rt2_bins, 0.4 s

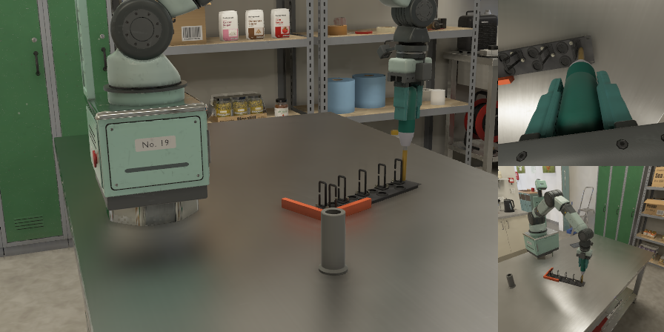R 571 -56 167, -4 -1 -100, 92 38 -4, 36. Camera -203 -1332 449, 29 92 -26, 95 -31 -3

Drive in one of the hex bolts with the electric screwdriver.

0 128 128 126 128 128 128 185
